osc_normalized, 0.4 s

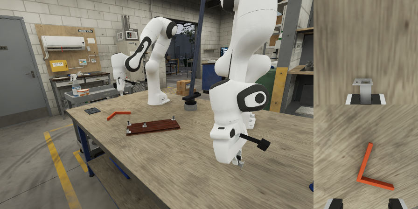R 400 -330 930, 0 0 -100, 56 83 0, 55. L 423 507 799, -2 28 -96, 100 3 -1, 12. Camera 923 667 1168, -62 -72 -30, -74 67 -7

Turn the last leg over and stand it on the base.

[0.000, 0.000, 0.000, 0.000, 0.000, 0.000, -0.39, 0.005, 0.013, 0.015, -0.506, 0.008, -0.151, 0.76]
